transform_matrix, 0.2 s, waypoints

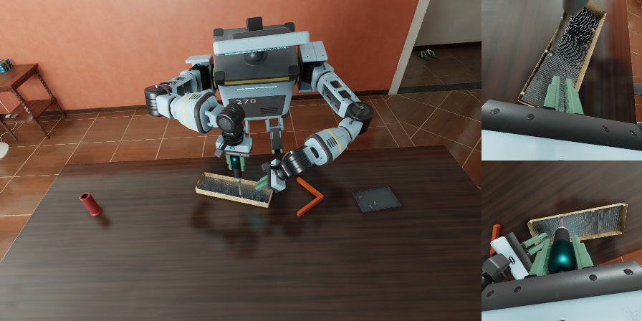R 553 -90 195, 1 0 -100, -27 -96 -1, 34. L 535 -14 62, -17 -66 -73, -99 8 15, 9. Base. Camera 1240 -22 887, -72 -5 -69, 0 100 -8
right matrix: 0.964 -0.265 0.010 0.553 -0.265 -0.964 0.003 -0.090 0.009 -0.006 -1.000 0.195; gripper: 0.034
left matrix: 0.047 -0.985 -0.166 0.535 -0.748 0.076 -0.660 -0.014 0.662 0.154 -0.733 0.062; gripper: 0.009
base: 0.000 0.000 0.000

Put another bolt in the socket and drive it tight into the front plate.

right matrix: 0.961 -0.275 0.008 0.543 -0.275 -0.961 0.002 -0.075 0.007 -0.004 -1.000 0.215; gripper: 0.020
left matrix: 0.594 -0.793 -0.134 0.545 -0.686 -0.413 -0.599 0.056 0.419 0.448 -0.790 0.082; gripper: 0.008
base: 0.000 0.000 0.001
